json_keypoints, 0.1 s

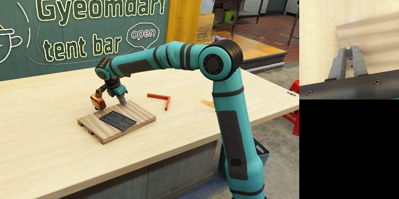R 784 115 46, 5 -44 -90, -99 -11 0, 14. Base. Camera -257 784 725, 68 -56 -47, -60 -80 7
{"arm": {"points": [777.6, 167.5, 153.7, 800.9, 116.9, 46.0, 767.1, 113.0, 45.9]}, "base": [0.0, 0.0, 0.000]}

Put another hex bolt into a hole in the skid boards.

{"arm": {"points": [776.6, 167.3, 172.7, 800.1, 120.1, 63.6, 766.3, 116.2, 63.3]}, "base": [0.0, -0.1, 0.000]}
